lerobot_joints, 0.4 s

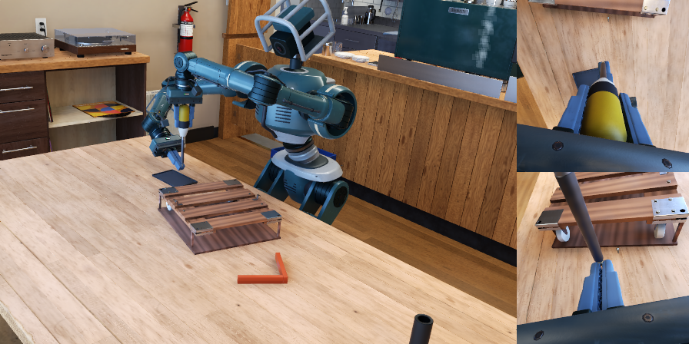R joints 65 63 -82 106 -48 47 -75, 420 -126 98, 1 86 -51, 100 0 0, 2. L joints 108 -7 -88 70 -73 95 -34, 419 -116 254, 0 -1 -100, 92 -38 0, 35. Torso joints 316. Base. Camera 1506 1363 803, -65 -66 -36, -73 68 8
{"right_j1.pos": 64.9, "right_j2.pos": 62.8, "right_j3.pos": -82.2, "right_j4.pos": 106.4, "right_j5.pos": -47.6, "right_j6.pos": 46.6, "right_j7.pos": -74.7, "right_grip.pos": 2, "left_j1.pos": 107.8, "left_j2.pos": -6.6, "left_j3.pos": -87.7, "left_j4.pos": 70.2, "left_j5.pos": -72.9, "left_j6.pos": 95.4, "left_j7.pos": -34.1, "left_grip.pos": 32, "t1.pos": 316.0, "forward.pos": 0.0, "left.pos": 0.0, "turn_left.pos": 0.0}

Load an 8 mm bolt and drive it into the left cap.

{"right_j1.pos": 64.9, "right_j2.pos": 62.8, "right_j3.pos": -82.2, "right_j4.pos": 106.5, "right_j5.pos": -47.6, "right_j6.pos": 46.6, "right_j7.pos": -74.7, "right_grip.pos": 0, "left_j1.pos": 107.4, "left_j2.pos": -6.5, "left_j3.pos": -88.0, "left_j4.pos": 70.4, "left_j5.pos": -73.3, "left_j6.pos": 95.0, "left_j7.pos": -34.1, "left_grip.pos": 0, "t1.pos": 316.1, "forward.pos": 0.1, "left.pos": 0.0, "turn_left.pos": 0.0}
